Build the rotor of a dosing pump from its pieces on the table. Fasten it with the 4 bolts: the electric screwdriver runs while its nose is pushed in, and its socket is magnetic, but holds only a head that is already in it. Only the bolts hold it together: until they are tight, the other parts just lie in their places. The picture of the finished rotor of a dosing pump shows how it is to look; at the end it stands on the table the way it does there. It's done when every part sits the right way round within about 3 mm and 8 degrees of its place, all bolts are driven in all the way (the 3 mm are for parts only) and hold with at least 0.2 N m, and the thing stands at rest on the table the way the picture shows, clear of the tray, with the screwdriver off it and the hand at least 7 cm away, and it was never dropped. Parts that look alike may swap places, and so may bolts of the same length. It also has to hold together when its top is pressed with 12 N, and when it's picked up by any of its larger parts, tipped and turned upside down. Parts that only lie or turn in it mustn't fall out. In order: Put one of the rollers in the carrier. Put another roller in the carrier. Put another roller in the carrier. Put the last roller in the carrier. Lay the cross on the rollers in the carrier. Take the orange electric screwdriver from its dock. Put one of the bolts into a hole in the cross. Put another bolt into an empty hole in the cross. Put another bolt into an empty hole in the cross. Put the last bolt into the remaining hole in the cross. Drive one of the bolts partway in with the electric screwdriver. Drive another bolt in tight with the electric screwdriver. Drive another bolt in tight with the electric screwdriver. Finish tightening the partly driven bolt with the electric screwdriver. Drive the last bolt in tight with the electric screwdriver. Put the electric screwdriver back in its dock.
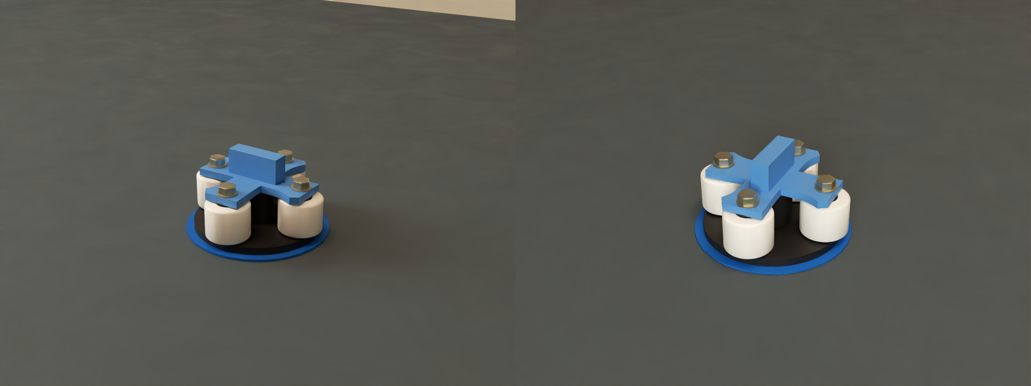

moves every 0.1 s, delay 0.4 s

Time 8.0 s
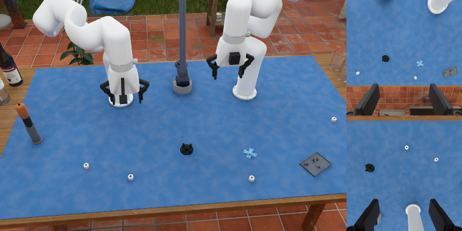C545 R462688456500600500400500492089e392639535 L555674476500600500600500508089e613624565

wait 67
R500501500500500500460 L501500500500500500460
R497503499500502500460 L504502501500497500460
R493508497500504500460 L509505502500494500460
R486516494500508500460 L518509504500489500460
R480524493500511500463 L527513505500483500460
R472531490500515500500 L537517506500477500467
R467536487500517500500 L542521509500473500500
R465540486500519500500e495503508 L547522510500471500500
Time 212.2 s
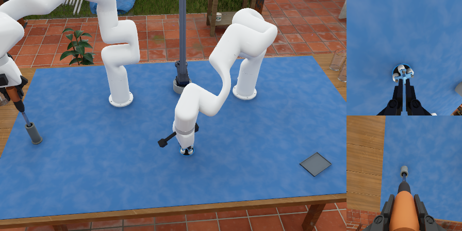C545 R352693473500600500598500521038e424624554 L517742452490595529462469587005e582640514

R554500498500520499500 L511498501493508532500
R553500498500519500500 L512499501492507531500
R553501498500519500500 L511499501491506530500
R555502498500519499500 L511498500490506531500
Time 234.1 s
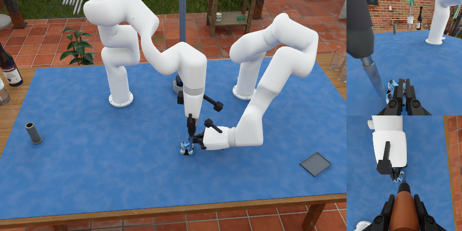C545 R523709452501600500478500402038e447626525 L526749462407531521522500598005e615646506

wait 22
R499500502 L497501499
R499502506 L493503498
R499504507 L492503499
R500506506 L496503499
R500506504
R500504502 L500502500
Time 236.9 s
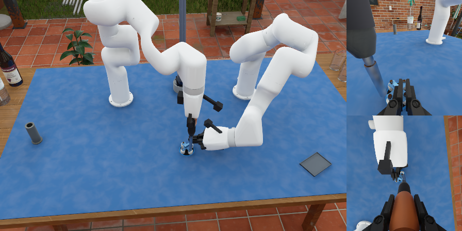C545 R523710453501600500478500402038e446626526 L524749462407531521522500598005e614647505

R500502500
R500502499
R500503500
R500504500
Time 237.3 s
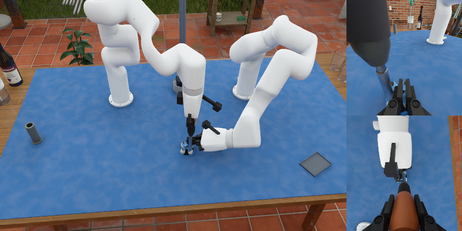C545 R523712455501600500478500402038e446626526 L523750461407531521522500598005e614648504

R499505500
R499506500
R499506500
hold
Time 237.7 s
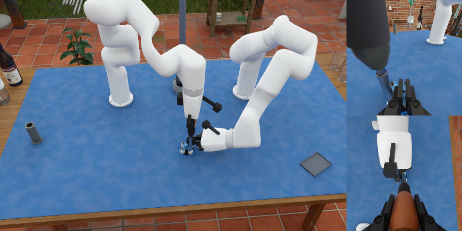C545 R523713455501600500478500402038e446626526 L523750461407531521522500598005e614648504

R499504500
R500503500
R500503501
R498503501
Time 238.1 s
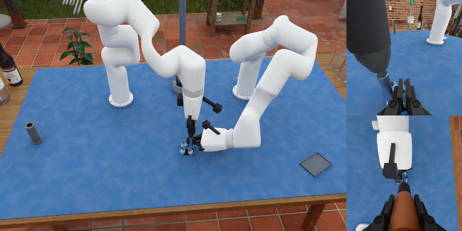C545 R523714455502600500478501402038e447626525 L523750461407531521522500598005e614648504

R497503500
R497503498
R498503498
R499503499
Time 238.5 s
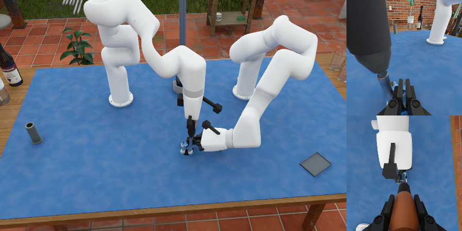C545 R523714455501600500478501402038e447626525 L523750461407531521522500598005e614648504

R499502500
R499500501
R499499501
R500500500 L500499500
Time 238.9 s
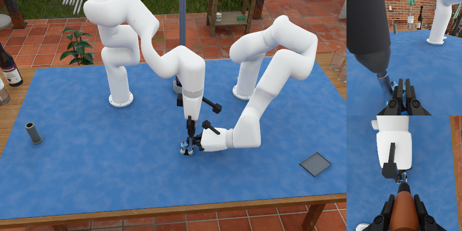C545 R523714455502600501478501402038e446626525 L523750461407531521522500598005e614648504

R501499500
R501500500
hold
R500500500
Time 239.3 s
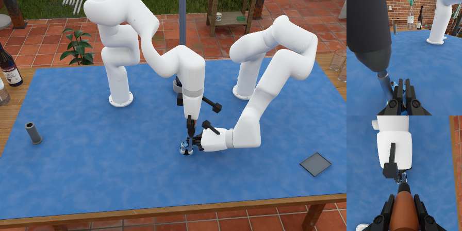C545 R523714455502600500478500402038e447626526 L523750461407531521522500598005e614648504

hold
hold
hold
hold
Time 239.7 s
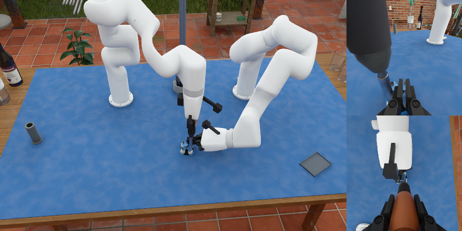C545 R523714455501600500478500402038e447626526 L523750461407531521522500598005e614647504

hold
hold
hold
hold
